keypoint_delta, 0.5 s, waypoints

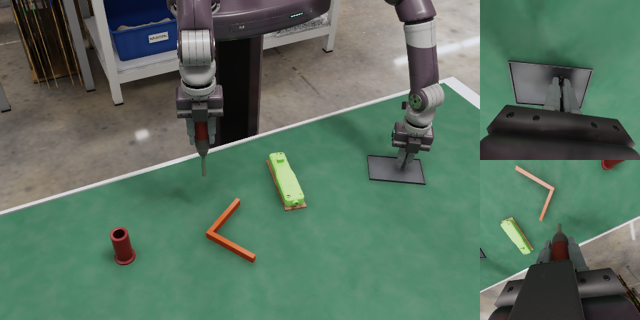R -78 690 789, 0 100 1, -100 0 -7, 32. L 457 903 929, 0 100 1, 98 0 -20, 9. Base. Camera 1682, 1 69 72, 100 -1 0

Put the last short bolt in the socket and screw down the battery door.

R499499500491501499511501500 L500504499504500499495500501 B500500500
